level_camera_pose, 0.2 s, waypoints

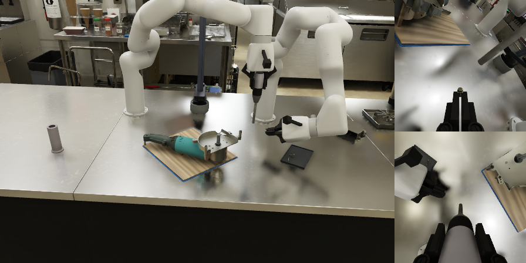R 250 394 1125, 2 98 -19, -100 1 -8, 38. L 326 594 1095, -88 33 35, 8 -62 78, 2. Camera 674, 1 48 88, 100 -3 0
R563599531502598481400501492038 L581648524412533535508438578002

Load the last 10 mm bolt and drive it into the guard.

R563598531502598481400501492000 L580649525411527536518449584000
